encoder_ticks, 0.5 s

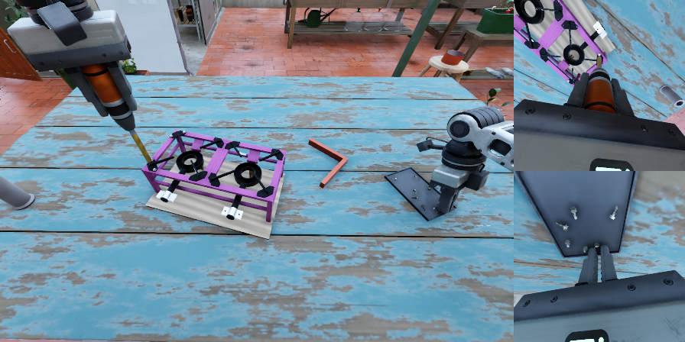R joints 46 63 -54 82 66 -104 164, 381 -465 19, -32 -19 -93, 51 -86 0, 7. L joints 100 52 -79 102 101 -107 74, 428 235 270, 0 0 -100, -36 93 0, 34. Torso joints 357. Base. Head 0 50. Camera 117 0 465, 64 0 -77, 0 -100 0
2573,2760,1431,2981,2802,866,3909,7,3187,2635,1153,3213,3193,827,2894,34,357,0,0,2048,2047,2616

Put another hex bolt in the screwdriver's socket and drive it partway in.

2571,2758,1430,2978,2801,868,3908,0,3192,2631,1156,3206,3198,819,2893,24,357,0,0,2048,2047,2616
